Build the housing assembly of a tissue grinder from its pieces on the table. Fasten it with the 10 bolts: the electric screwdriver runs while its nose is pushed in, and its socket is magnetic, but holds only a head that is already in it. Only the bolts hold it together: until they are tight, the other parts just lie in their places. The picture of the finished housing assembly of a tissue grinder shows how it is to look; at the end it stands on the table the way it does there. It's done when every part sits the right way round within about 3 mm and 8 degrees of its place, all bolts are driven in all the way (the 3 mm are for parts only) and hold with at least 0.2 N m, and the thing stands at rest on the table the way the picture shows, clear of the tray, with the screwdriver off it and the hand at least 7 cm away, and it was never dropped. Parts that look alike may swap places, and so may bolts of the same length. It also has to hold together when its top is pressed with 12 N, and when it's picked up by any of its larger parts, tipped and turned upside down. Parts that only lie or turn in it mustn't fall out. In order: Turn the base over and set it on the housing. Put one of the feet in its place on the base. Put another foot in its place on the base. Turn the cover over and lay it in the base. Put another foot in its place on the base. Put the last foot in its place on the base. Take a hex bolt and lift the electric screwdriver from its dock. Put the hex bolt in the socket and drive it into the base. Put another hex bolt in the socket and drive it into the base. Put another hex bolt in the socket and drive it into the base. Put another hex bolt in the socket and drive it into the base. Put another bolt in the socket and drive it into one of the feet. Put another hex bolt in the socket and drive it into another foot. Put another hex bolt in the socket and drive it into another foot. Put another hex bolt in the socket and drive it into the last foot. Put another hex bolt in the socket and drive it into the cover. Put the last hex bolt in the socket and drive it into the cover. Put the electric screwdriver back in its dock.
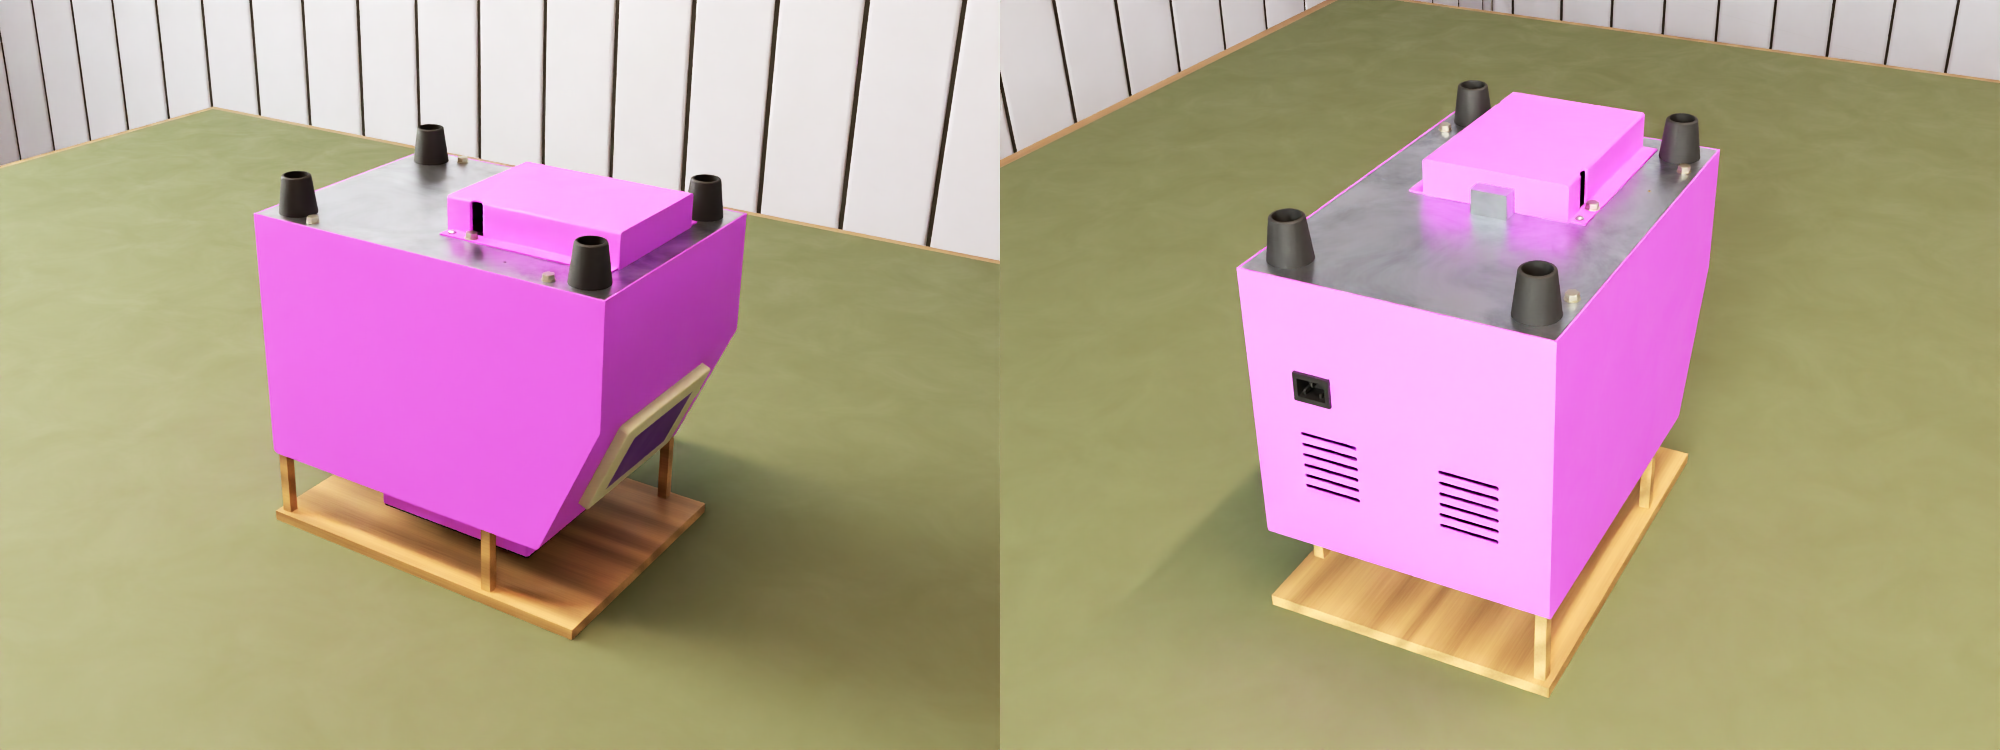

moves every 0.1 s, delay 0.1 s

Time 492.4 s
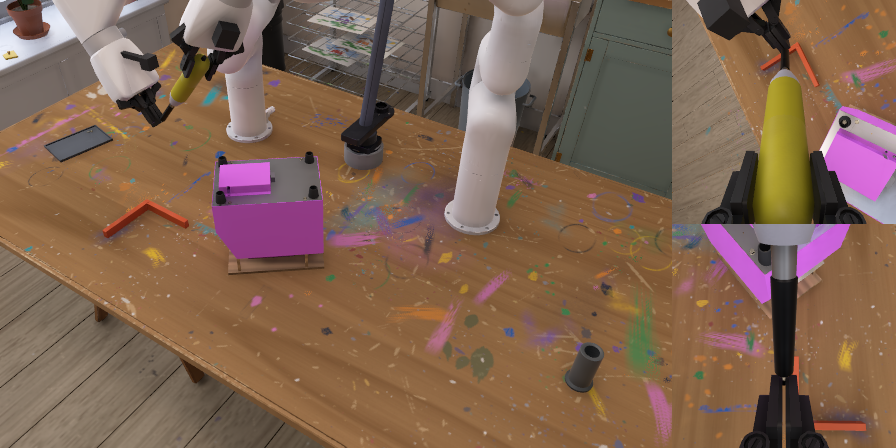C542 R406668521550580467445500417001e467597592 L437629501455589511580535548033e568591515

R500499500501500502500 L499501501511485493500
R500499500501500501500 L499502501511485494500
L500501502510485494500
L500501502510485493500
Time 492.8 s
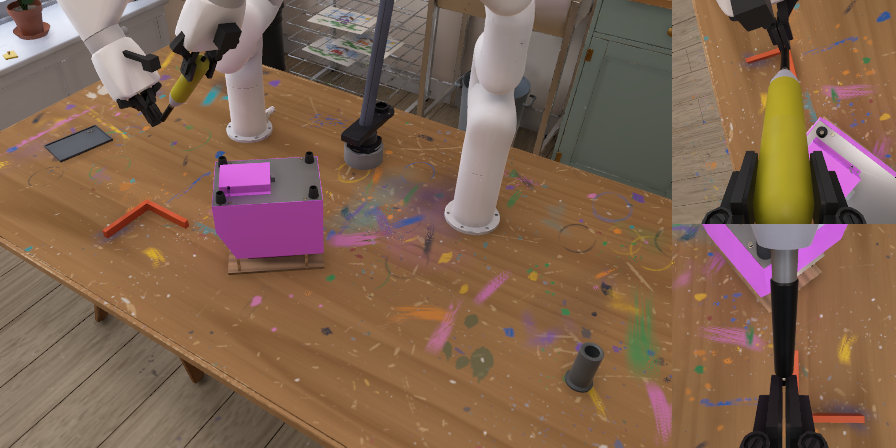C542 R406668522547582468445500417001e469598591 L437630501462591516569517571033e563592516

L500501501511485493500
L500501500509488495500
L499501501506492496500
L499500501504495498500
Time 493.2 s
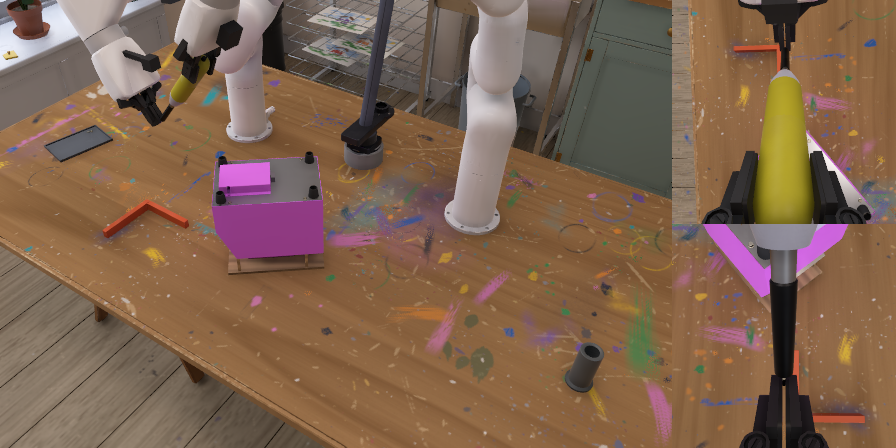C542 R406668522547582468445500417001e469598591 L437630501466592521556502583033e560592516

hold
L500501501
hold
hold
L499500501500500500500
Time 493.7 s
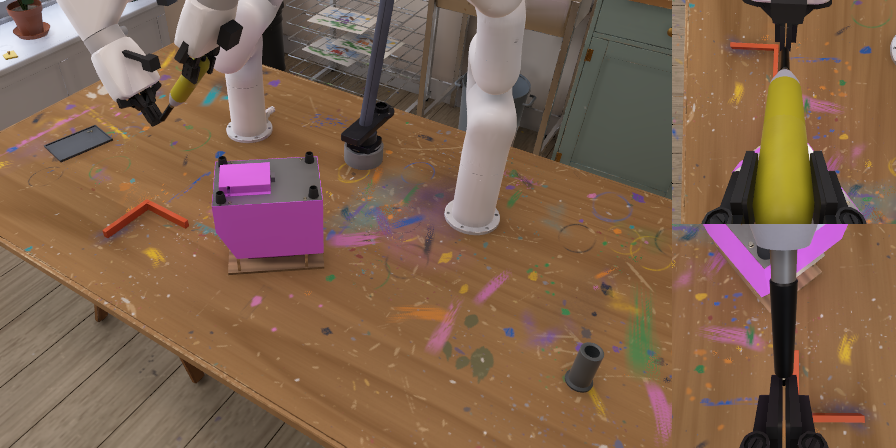C542 R406668522547582468445500417001e469598591 L437630501467592522552498585033e559593515

hold
hold
L500501501
hold
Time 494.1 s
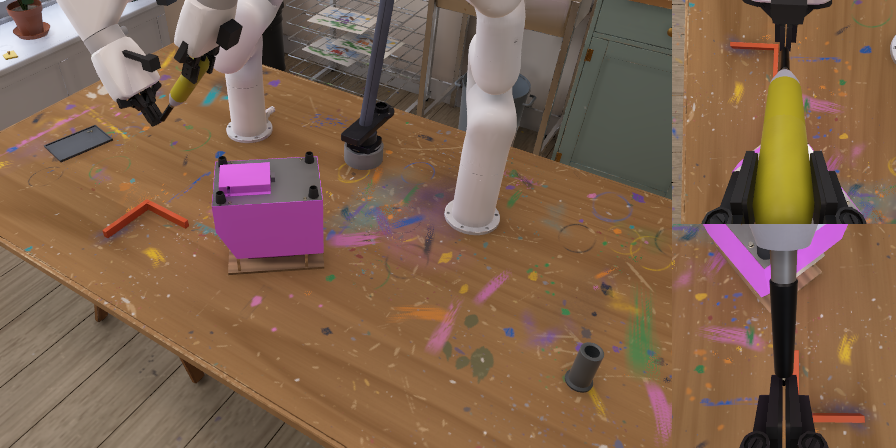C542 R406668522547582468445500417001e469598591 L437630501467592522552498585033e559593516

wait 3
R500499500
L499501500500502501500
L499501500497505502500
R500500499 L499501501495508504500
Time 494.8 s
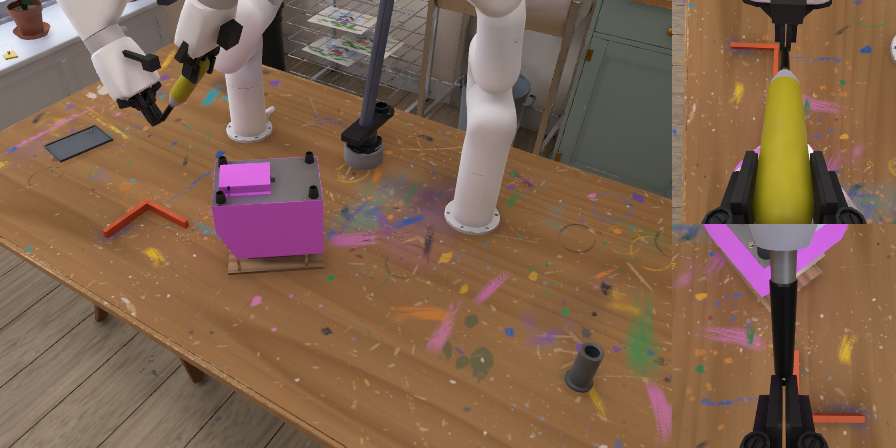C542 R406668522547582468445500417001e469598591 L437630501467592522553499585033e559593516

L500501501492511506500
L500500500491514507500
R500499500 L499500500490515507500
L499500501490515507500
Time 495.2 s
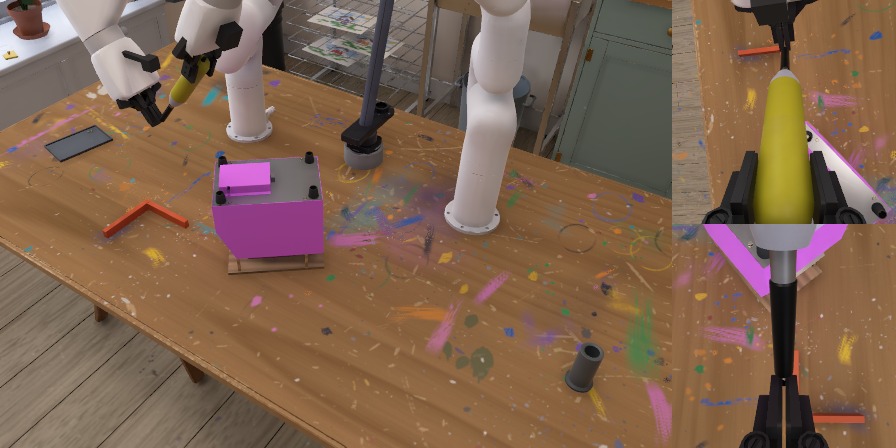C542 R406668521548582468445500417001e468598591 L437630501463591518564512576033e562592516

L500500501490515507500
L500500500490515507500
L500500500490515507500
L499500501490515507500
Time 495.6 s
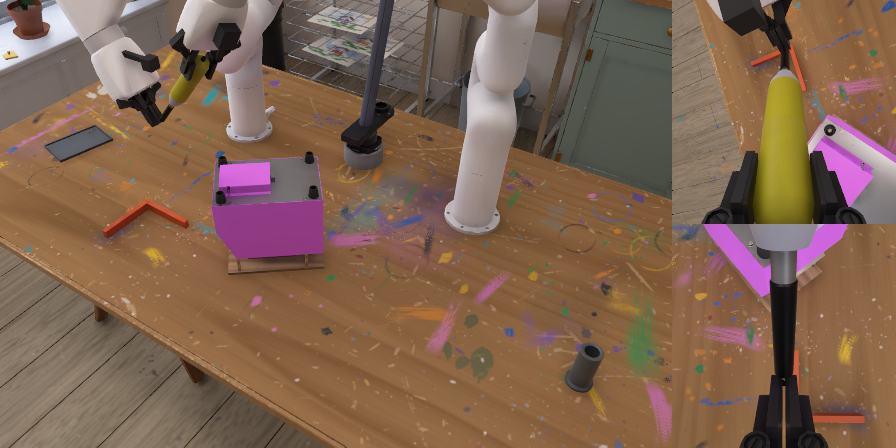C542 R406668522548582468445500417001e468598591 L437630501457590512577529557033e566591515

L499499501490515507500
L499499500490515507500
L500499500490515507500
L500499500490515507500
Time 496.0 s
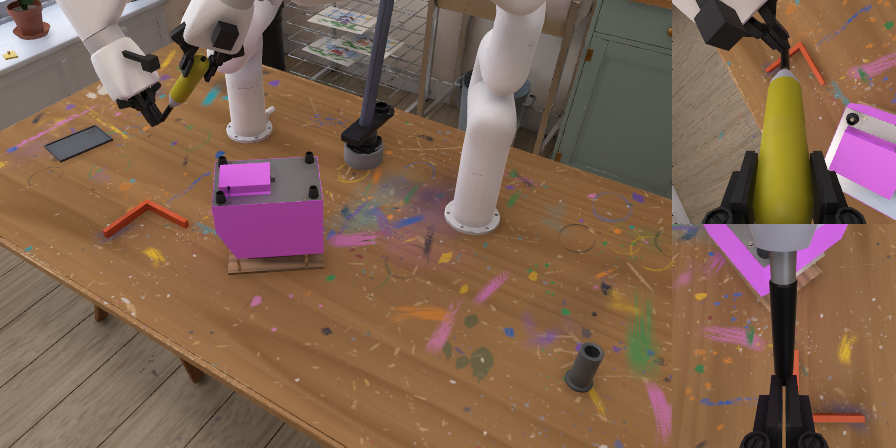C542 R406668522548582468445500417001e468598591 L436630501450586509584545531033e572590515

L500499500490515508500
L500500500490515507500e510500494
L500500500490515507500
L500500500490515507500
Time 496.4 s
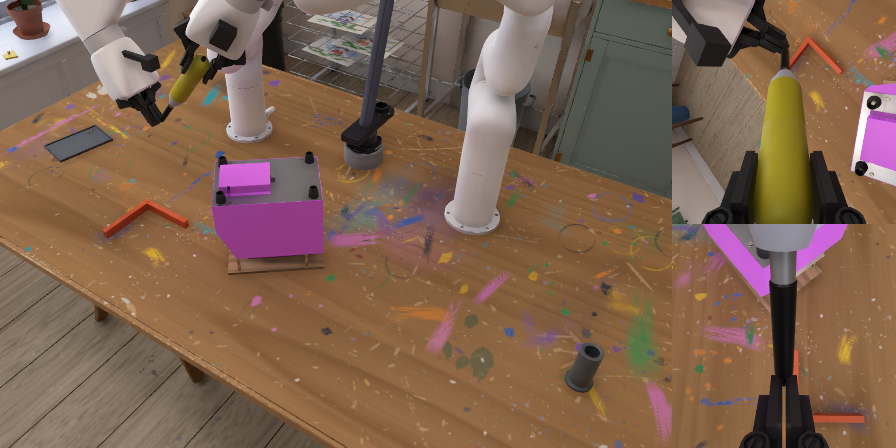C542 R406668522548582468445500417001e468598591 L436630501444583507583555509033e575590514

L500500500491515507500
L500499501490515507500
L500499502490514507500
L500499502491513506500
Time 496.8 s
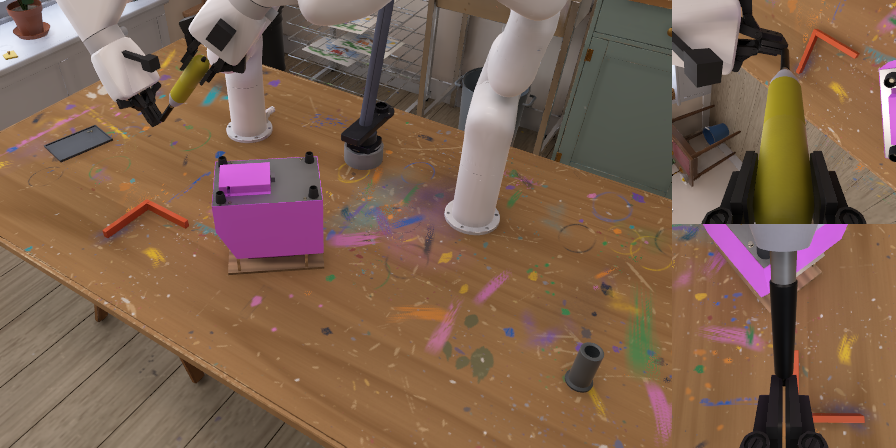C542 R406668522548582468445500417001e468598591 L436630501438578508576563483033e578590512

L499499500494511505500
L499500500497507503500
L500500501498504502500
hold
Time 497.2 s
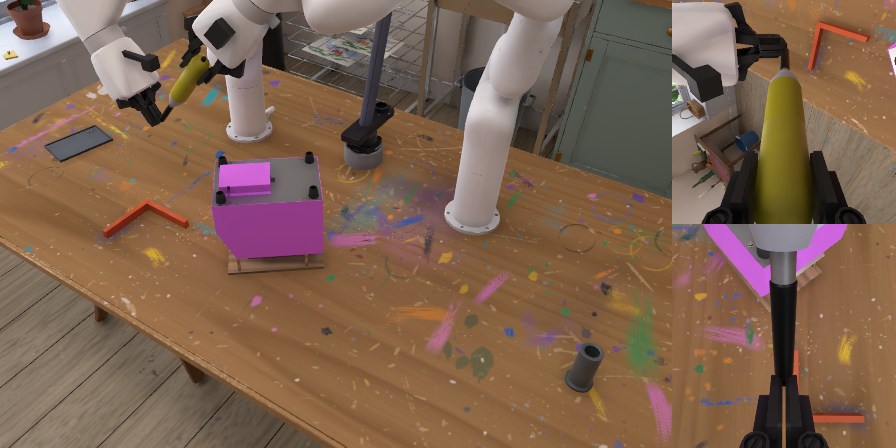C542 R406668522547582468445500417001e468598591 L436630501434574510568565465033e580590511

L500500501
hold
L499500501501500500500
hold
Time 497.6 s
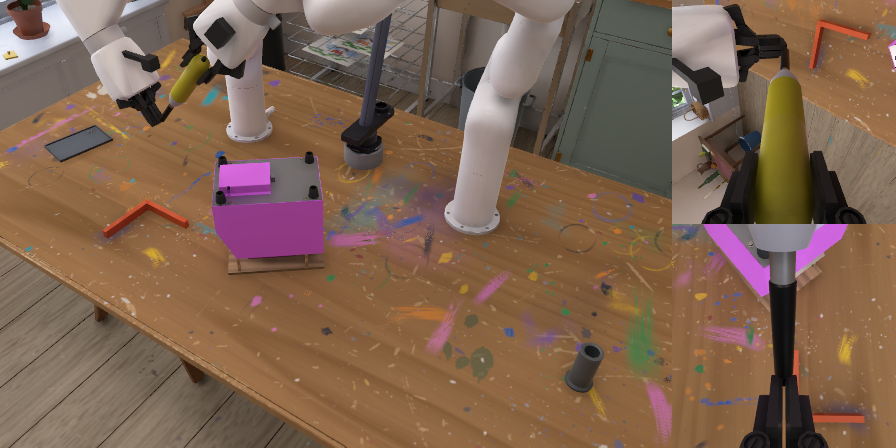C542 R406668522547582468445500417001e468598591 L436630501434574510567565464033e580590511

hold
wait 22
R501500499500500500514
R501500499500500500504
R500501500
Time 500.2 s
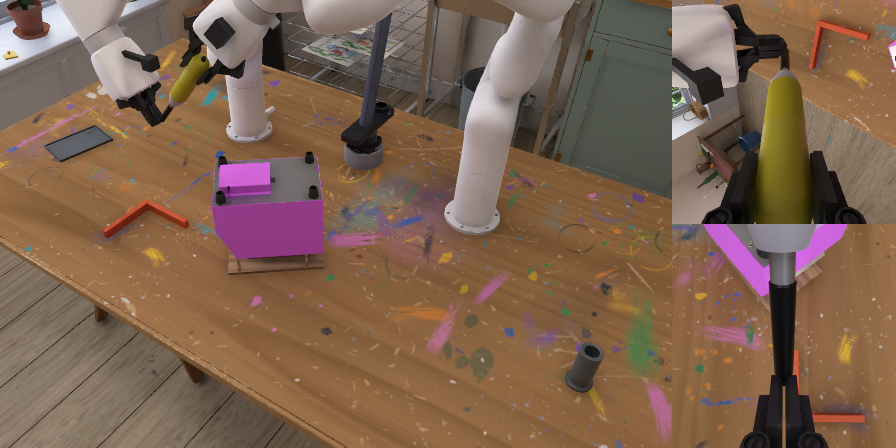C542 R406668522547582468445500417001e468598591 L436630502434574509567565464033e580590511

R499502501
R498505503 L500497498
R496507504
R494507505
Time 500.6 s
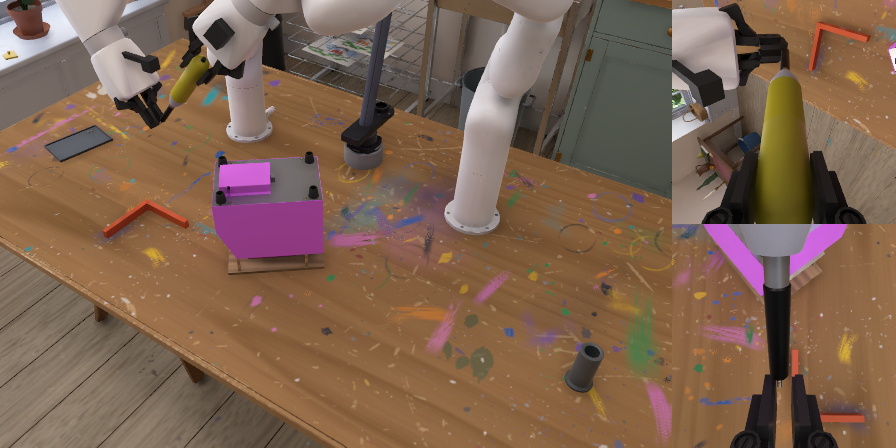C542 R406669522547582468445500417010e468598591 L436630502434574510567565464033e580590511

R492505505
R493502505
R494498504
R497494503
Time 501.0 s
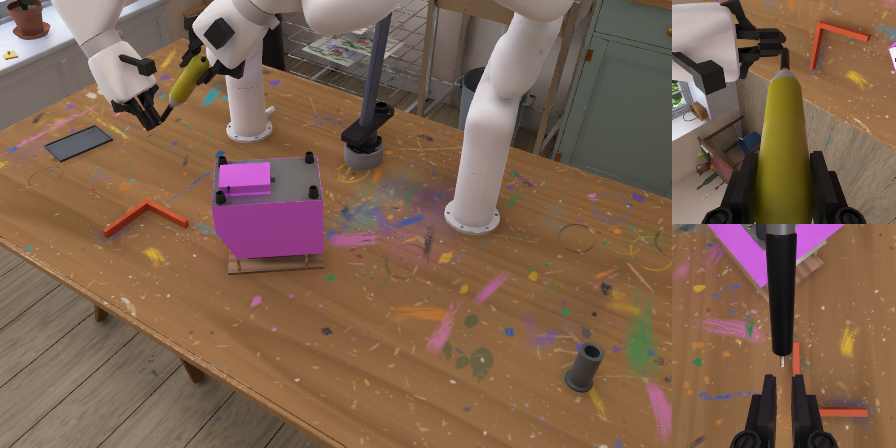C542 R403671524548582468445500417010e466597591 L436630502434574510567565464033e580590511

R498493501
R500494500
Re501501497
hold
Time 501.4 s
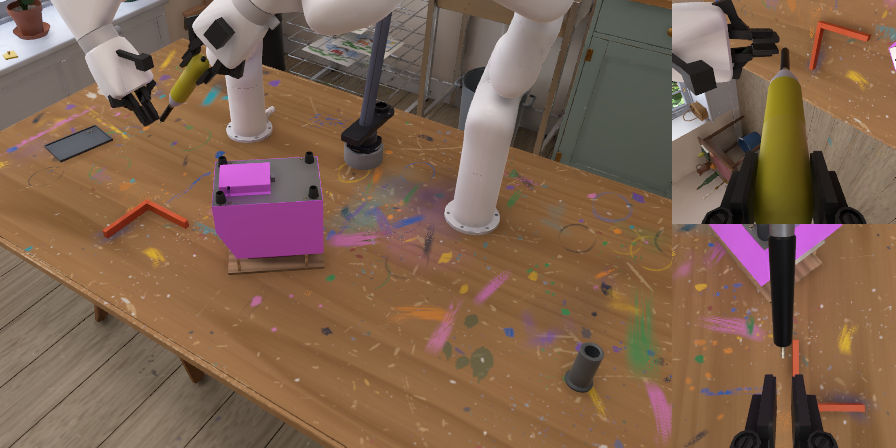C542 R402668524547582468445500417010e465597591 L436630502434574510567565464033e580590511

hold
hold
hold
R498500501
R490504507501501502500
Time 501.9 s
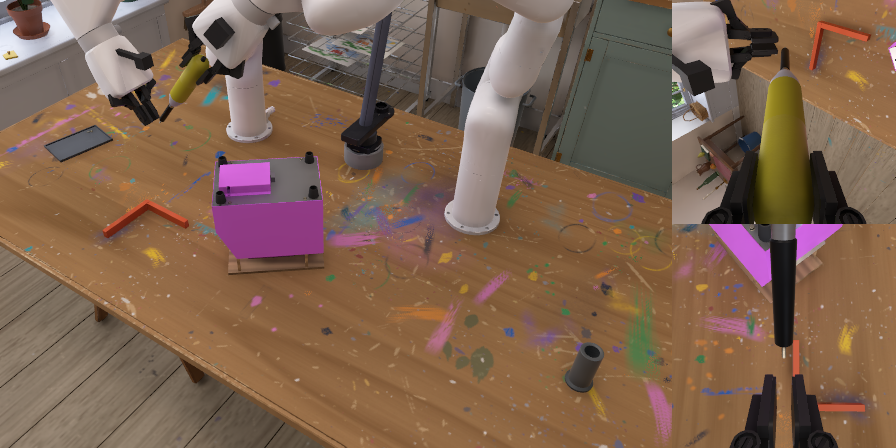C542 R402668525547582468445500417010e466597591 L436630502434574510567565464033e580590511

R475511517503503505500
R458519531505504509500e485494505
R442527546508504513500
R432532560510504516500e474491510
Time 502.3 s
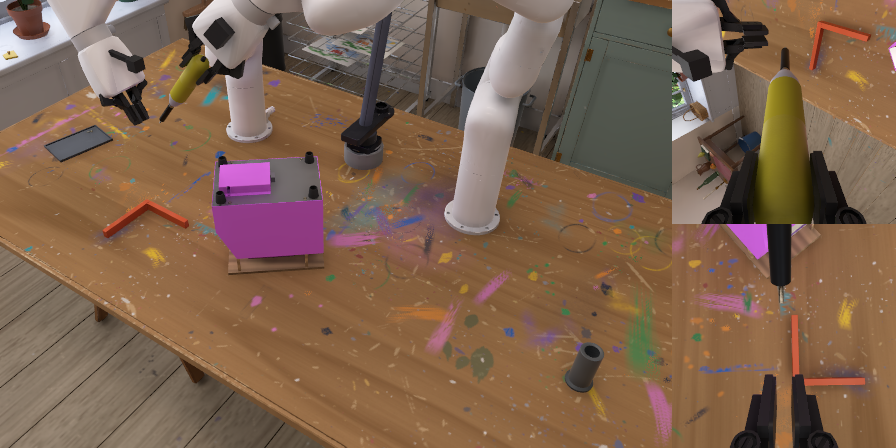C542 R392672531541586470442499418010e462596591 L436630502434574510567565464033e580590511

R425537574513502519500
R424540584515499520500e467492514
R426541589516494521500
R432540590516491521500
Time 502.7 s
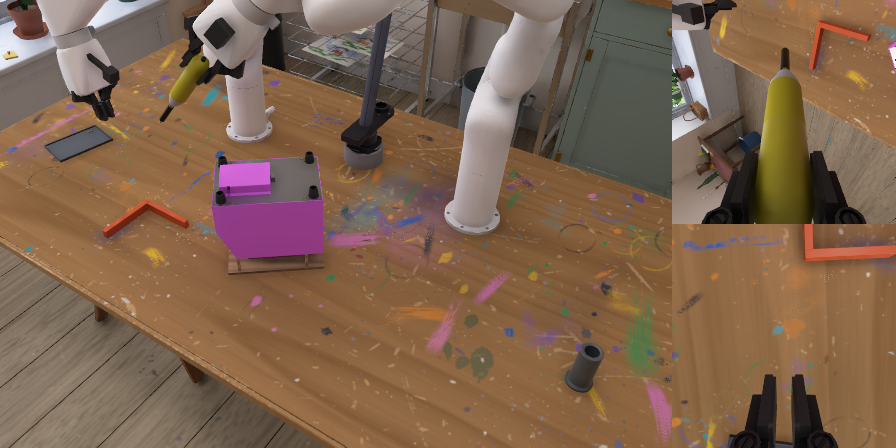C542 R359689564515598487441499419010e445591598 L436630502434574510567565464033e580590511

R441538581515486521500
R451537569513482519500
R461537555511479517500
R472534539507479515500
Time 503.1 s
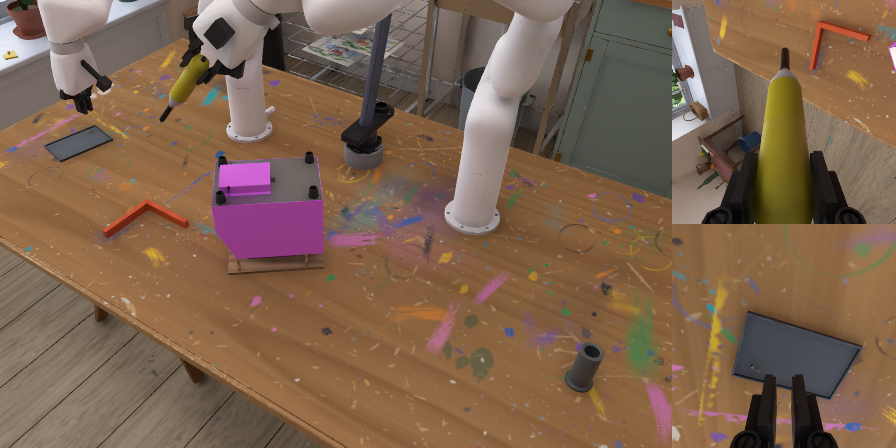C542 R338703593493600504456501410010e433591604 L436630502434574510567565464033e580590511

R483530523504479512500
R490526513502481510500
R496522506500483508500
R499515501499487506500
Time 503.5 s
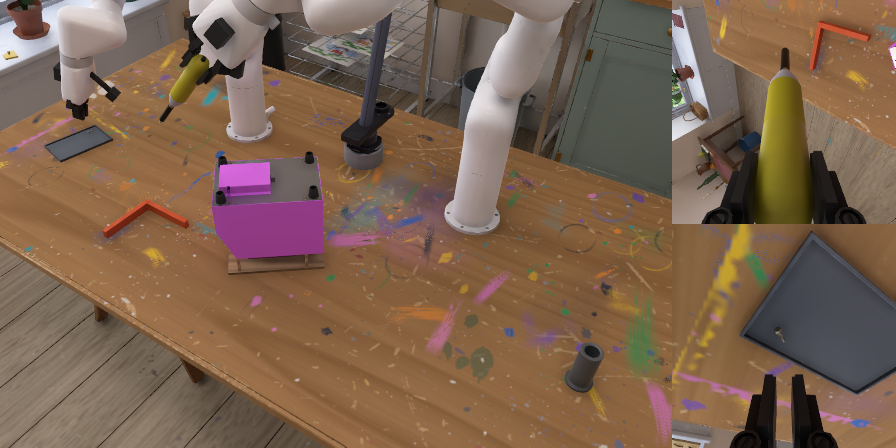C542 R329716605475597506484502401010e421593612 L436630502434574510567565464033e580590511

R500509499499492504500
hold
hold
hold
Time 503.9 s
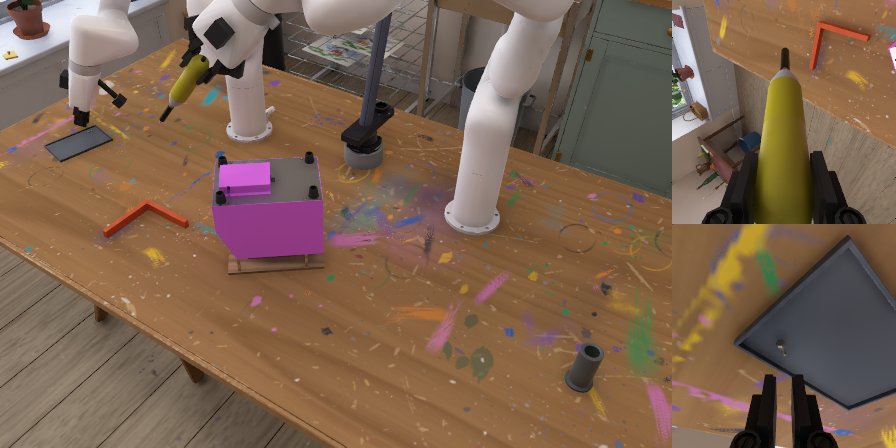C542 R329721605469595501496500400010e417594615 L436630502434574510567565464033e580590511

hold
hold
hold
hold
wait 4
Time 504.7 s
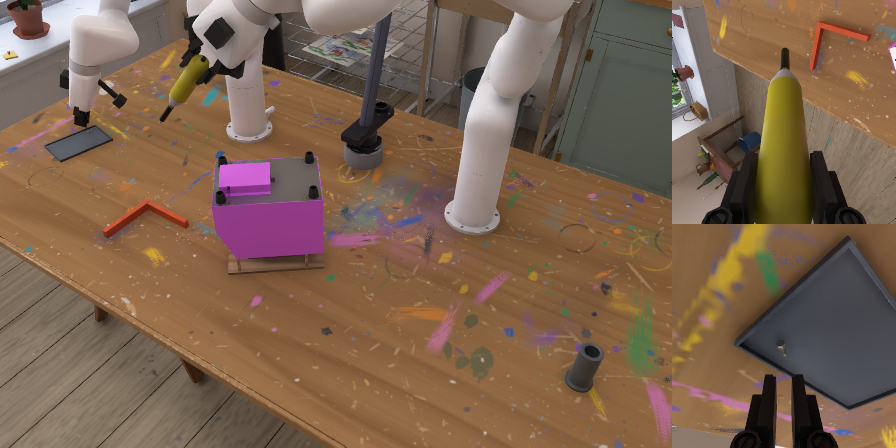C542 R329721605469595501496500400010e417594615 L436630502434574510567565464033e580590511

hold
hold
hold
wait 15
R500501500 L501498500
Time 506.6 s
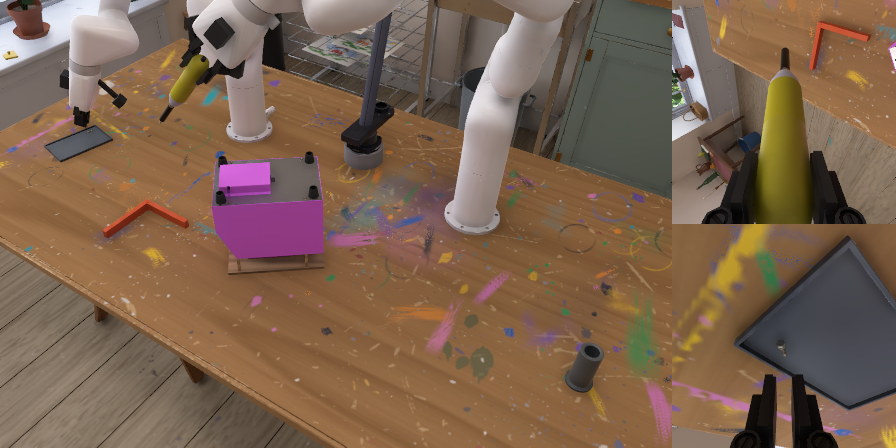C542 R329721605469595501496500400010e417594615 L436630502434574510567565464033e580590511

R500504500 L501497499
R500506500 L502495498
R500509500 L504493497
R499510500 L506490495500500499500
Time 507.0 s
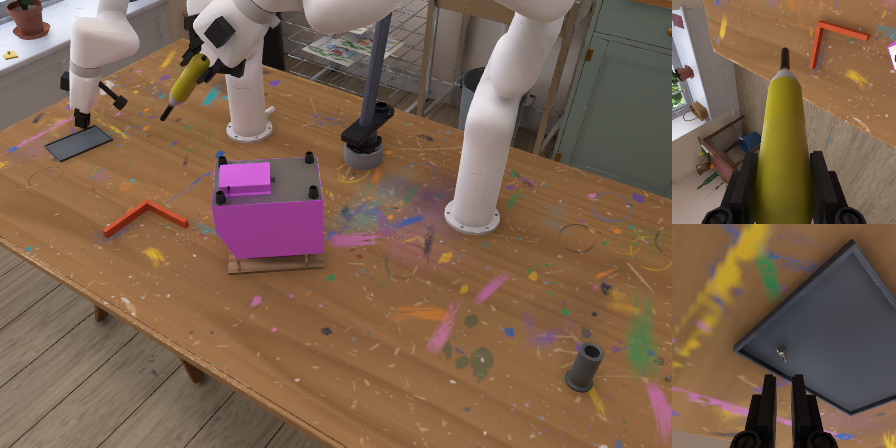C542 R329723605469595502496500400010e415595616 L437628501434574510567565464033e581591511

R500511500e489504499 L508486492498499496500
R500509500 L510483487496498492500
R501508499500500499500 L512481481495496488500
R499504500 L513485477493495484500
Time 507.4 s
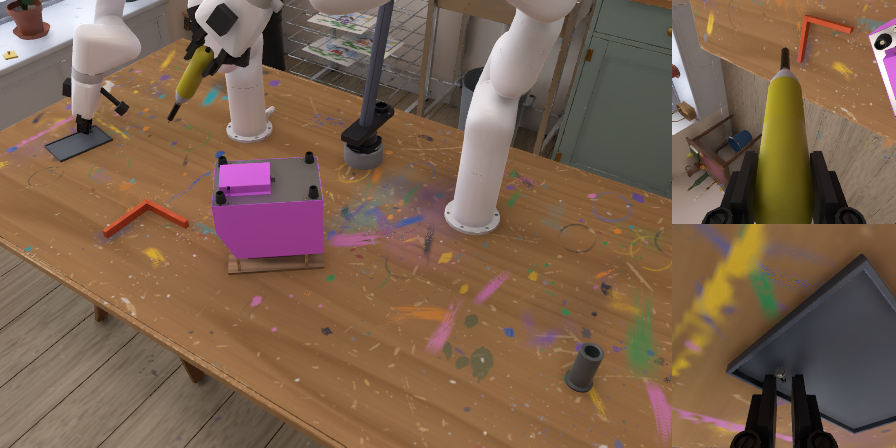C542 R329726605469595502496500400010e412596616 L440623497440580506573557463033e581591511

R500504500 L512489474491494480500
R501504500500500500495 L511495472489493478500
R501504500500500500495 L509504473489493478500
R501504500500500500495 L507511474490494480500
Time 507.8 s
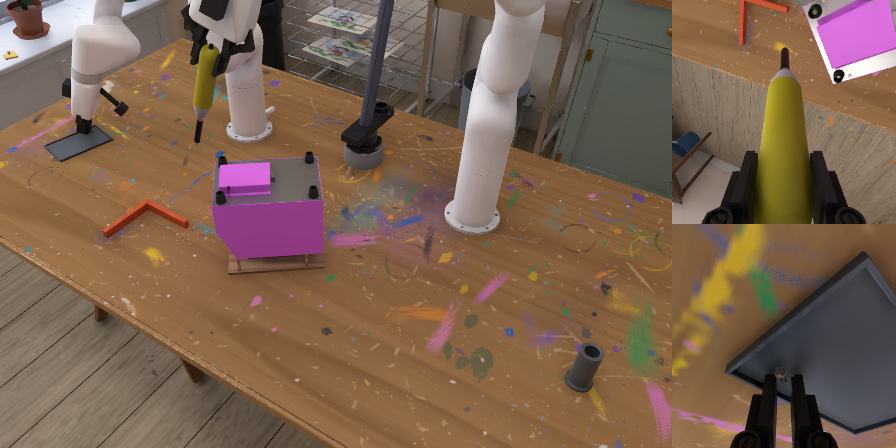C542 R329727605469595502496501400009e411596616 L445620487465593490589529464033e570591514

R501504501500500499493 L504515479492495483500
L502513484494496488500
L501510490496498492500
L501506495498499496500
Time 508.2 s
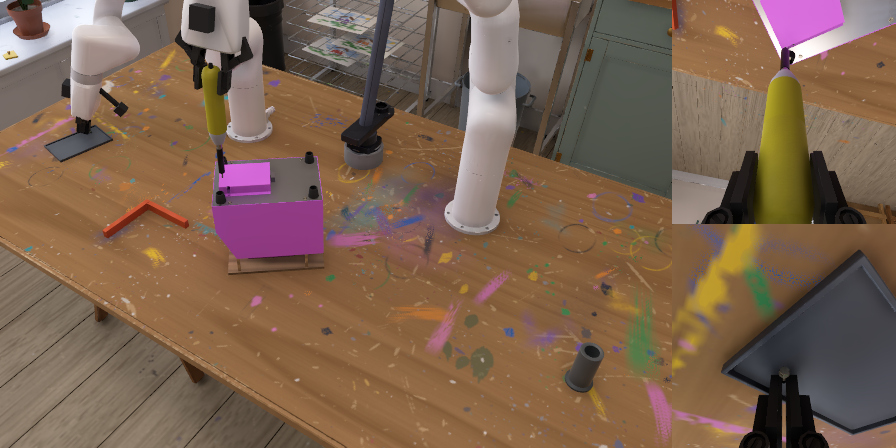C542 R329727604469595501497500400002e411596616 L447626479488597478595504468033e554594517

L501503498
hold
hold
L500499501500500499500
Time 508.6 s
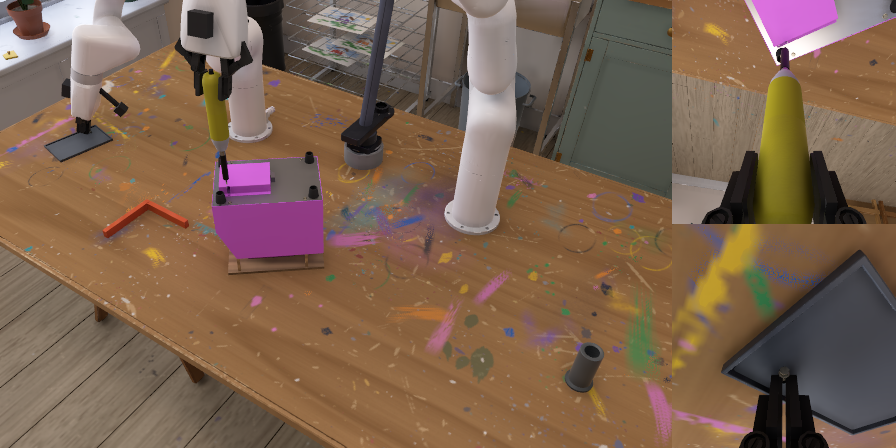C542 R329727604469595501497500400001e411596616 L447627478489597478595503469033e554594517

hold
L500499500
hold
hold
hold
